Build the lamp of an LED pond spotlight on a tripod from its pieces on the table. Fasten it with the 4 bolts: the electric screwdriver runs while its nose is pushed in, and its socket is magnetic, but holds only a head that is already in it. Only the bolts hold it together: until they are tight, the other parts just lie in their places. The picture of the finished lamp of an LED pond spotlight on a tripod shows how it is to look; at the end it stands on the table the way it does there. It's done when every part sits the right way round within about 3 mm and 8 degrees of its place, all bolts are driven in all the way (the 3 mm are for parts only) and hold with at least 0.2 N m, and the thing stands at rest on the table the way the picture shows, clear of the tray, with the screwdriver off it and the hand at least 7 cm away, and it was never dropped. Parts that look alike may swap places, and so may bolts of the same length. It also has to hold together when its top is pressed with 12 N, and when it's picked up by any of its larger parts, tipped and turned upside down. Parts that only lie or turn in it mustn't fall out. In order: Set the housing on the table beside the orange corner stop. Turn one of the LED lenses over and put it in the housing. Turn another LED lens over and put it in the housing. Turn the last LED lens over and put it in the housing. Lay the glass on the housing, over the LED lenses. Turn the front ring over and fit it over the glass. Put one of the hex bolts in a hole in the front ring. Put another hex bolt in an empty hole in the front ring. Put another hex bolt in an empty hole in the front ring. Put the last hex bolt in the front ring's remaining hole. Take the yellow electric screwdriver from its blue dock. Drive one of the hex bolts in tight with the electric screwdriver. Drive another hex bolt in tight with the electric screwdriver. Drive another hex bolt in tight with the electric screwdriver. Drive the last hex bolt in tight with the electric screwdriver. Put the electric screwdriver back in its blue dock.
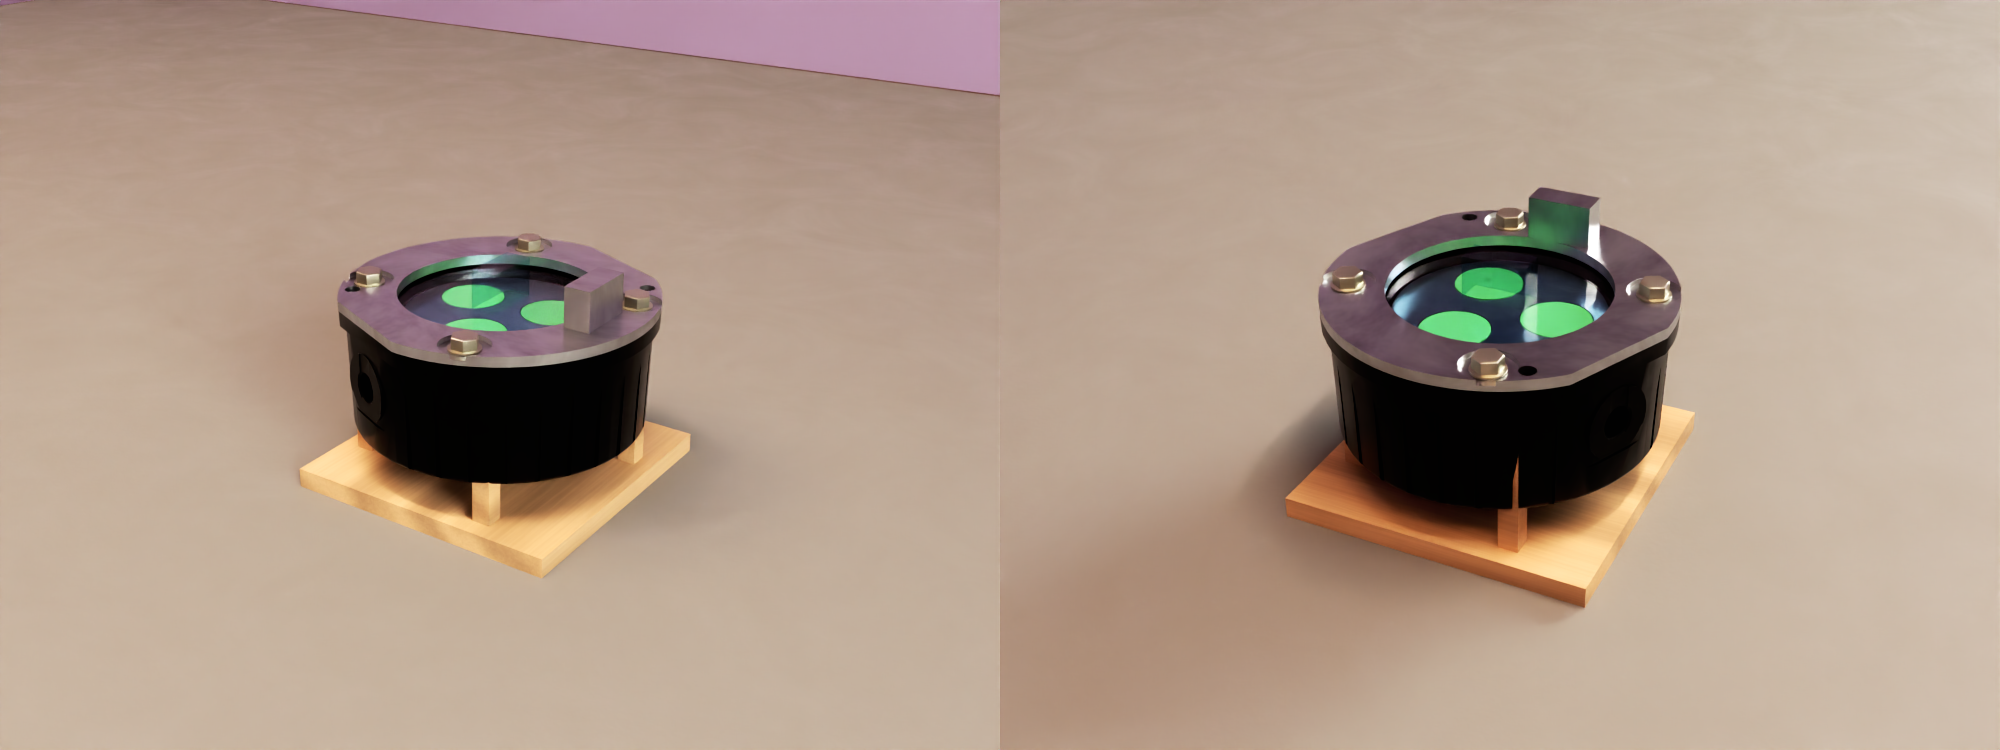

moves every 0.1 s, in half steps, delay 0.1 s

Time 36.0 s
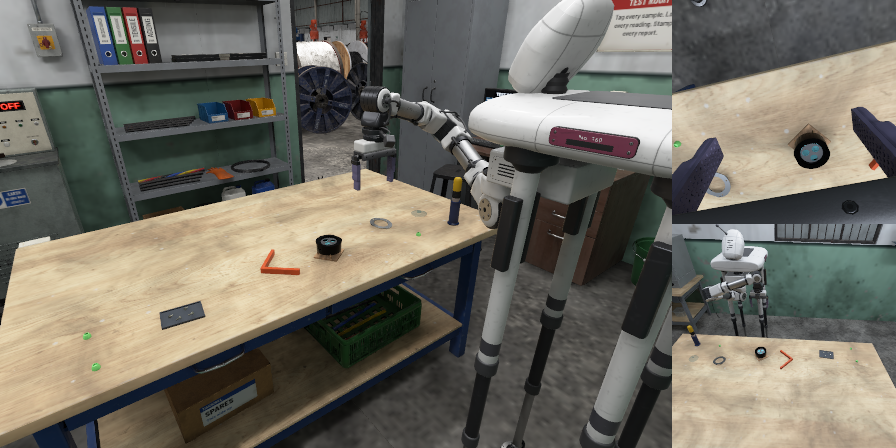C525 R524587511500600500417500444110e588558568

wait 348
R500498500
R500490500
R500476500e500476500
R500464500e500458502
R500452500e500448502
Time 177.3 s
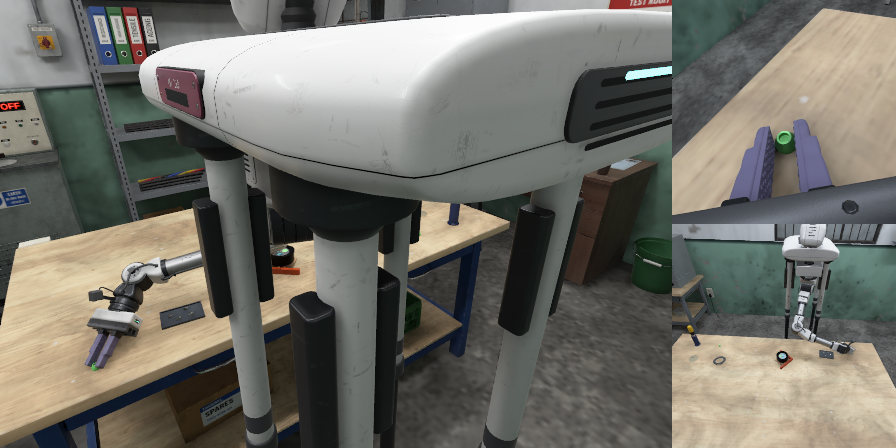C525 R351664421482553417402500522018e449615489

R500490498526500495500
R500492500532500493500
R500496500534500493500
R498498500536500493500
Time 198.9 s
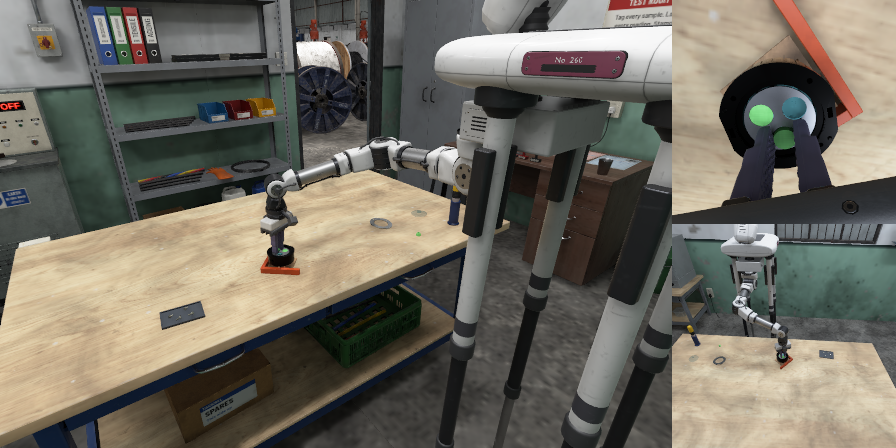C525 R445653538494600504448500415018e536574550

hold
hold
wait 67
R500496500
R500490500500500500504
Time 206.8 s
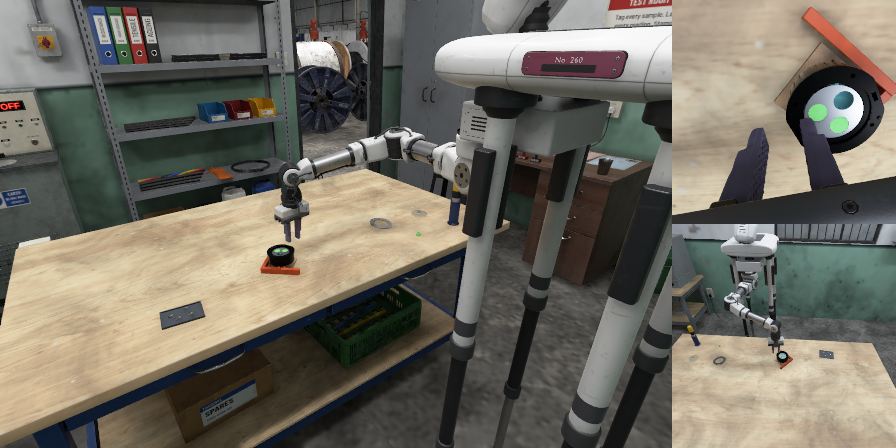C525 R460645543496600505424500435029e549568557

R563494526500538500505
R565496526500538500503
R565496526500538498500
R563496526500538498504
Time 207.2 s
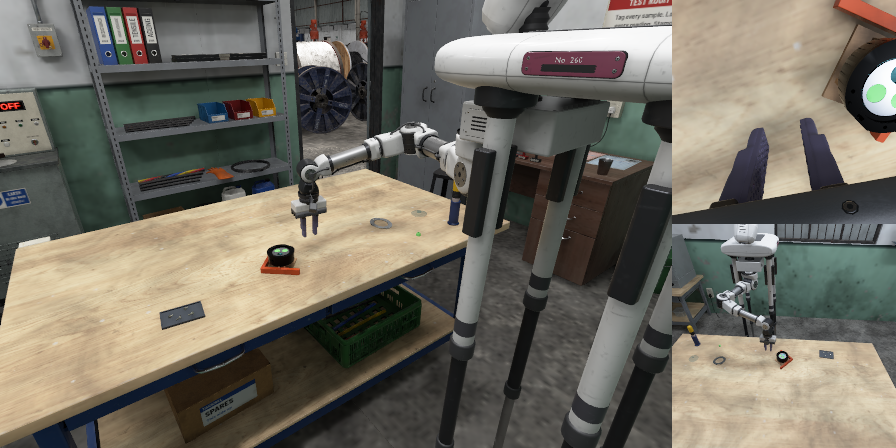C525 R474643549496600506409499459029e563565561

R563498526498538500500
R565498526498538500500
R565498524500538500500
R563500524500538498500
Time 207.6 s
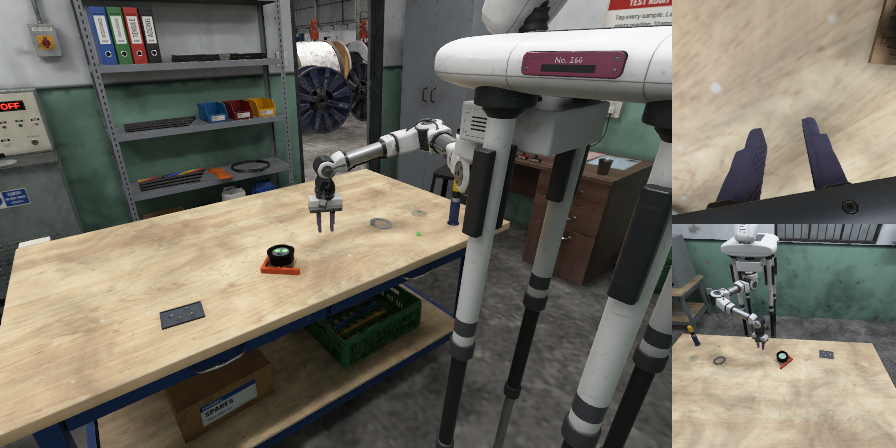C525 R490643555499600506400499491033e579562564

R563500526498538498500
R561500526496538500503
R559500524490536502500
R555500522482532503500
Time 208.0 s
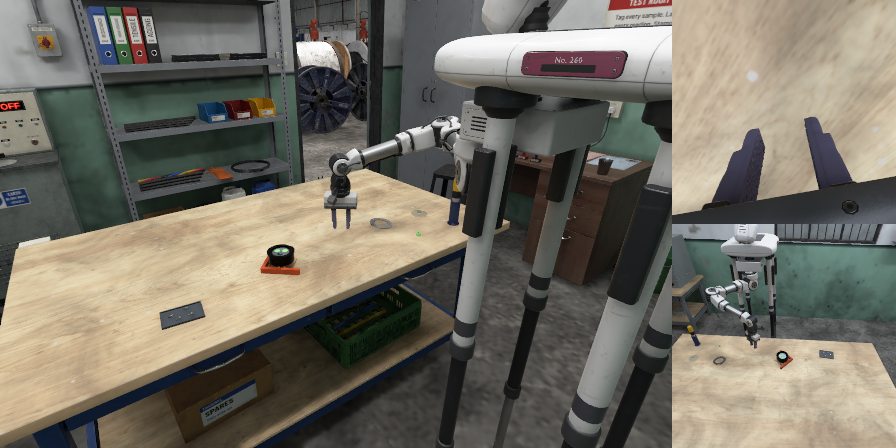C525 R502643560500600505401500516036e589562564

R551500520478530505500
R549500520478530507500
R549502520480532509500
R549502520480532509505
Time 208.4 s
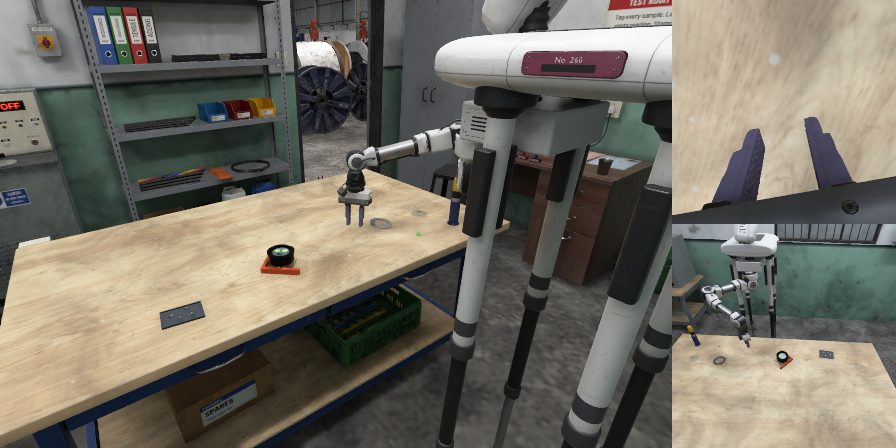C525 R515643565495599489409500542036e608566561

R549502520480530511500
R551504520480530513500
R551504520482530513500
R551504520482530513497
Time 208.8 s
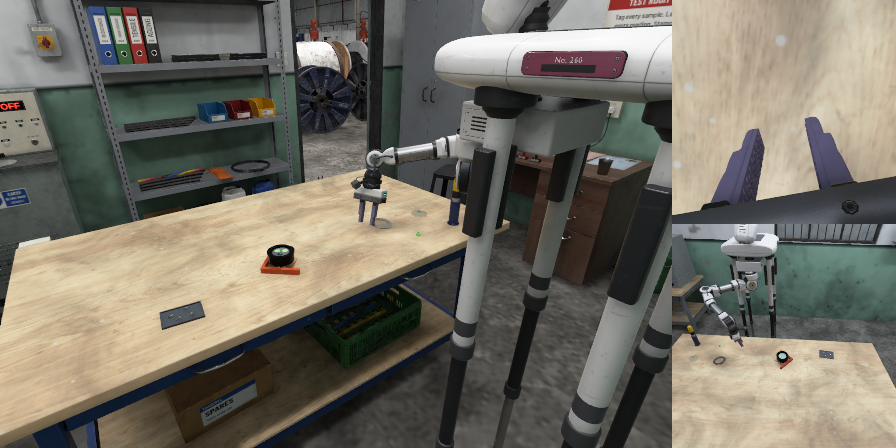C525 R526643569482596477421500562041e624572555

R551504520484530515500
R551504522483530517500
R549504522485530518500
R549504522485530518500
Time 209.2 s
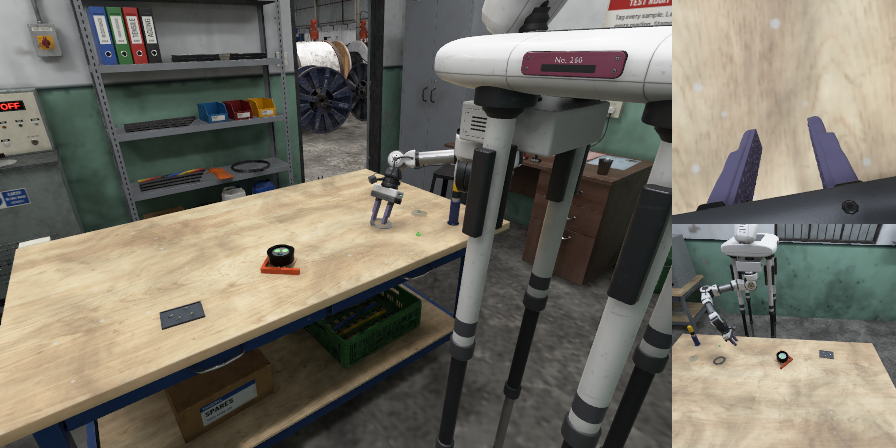C525 R536644573467590472435500576041e635577548

R551506520487530520500
R551506520489530520500
R551508520489530520500
R549508520489532522500
